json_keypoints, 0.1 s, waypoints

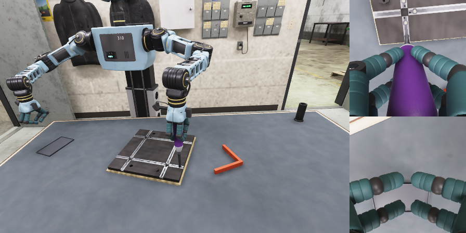R 445 -350 106, 0 0 -100, -100 8 0, 6, tips 19 -11 109, 19 11 109, -19 11 109, -19 -11 109. L 507 432 169, -3 -2 -100, -99 10 3, 7, tips 21 11 129, 19 -13 130, -19 -8 129, -19 10 129. Base. Camera 1052 589 548, -85 -26 -46, -27 96 -5
{"right": {"points": [445.2, -350.6, 226.0, 457.9, -351.5, 106.0, 431.9, -349.4, 106.0], "thumb": [18.6, -11.3, 109.1], "index": [18.6, 11.0, 108.9], "middle": [-18.6, 11.0, 108.9], "ring": [-18.6, -10.7, 108.9]}, "left": {"points": [510.5, 433.7, 289.2, 493.0, 433.3, 169.7, 520.2, 430.5, 168.9], "thumb": [20.8, 11.0, 129.3], "index": [18.6, -12.6, 129.9], "middle": [-18.6, -8.1, 128.6], "ring": [-18.6, 10.4, 129.0]}, "base": [0.0, 0.0, 0.000]}

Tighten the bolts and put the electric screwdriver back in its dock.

{"right": {"points": [444.7, -351.2, 226.2, 457.5, -352.1, 106.1, 431.4, -349.9, 106.2], "thumb": [18.6, -11.4, 109.0], "index": [18.6, 11.1, 108.8], "middle": [-18.6, 11.1, 108.9], "ring": [-18.6, -10.8, 108.9]}, "left": {"points": [509.4, 434.1, 326.6, 496.3, 433.7, 206.8, 516.2, 431.8, 206.4], "thumb": [18.5, -0.8, 124.2], "index": [18.6, 8.2, 119.6], "middle": [-18.6, 8.4, 120.4], "ring": [-18.6, -7.7, 119.9]}, "base": [0.0, 0.2, 0.000]}
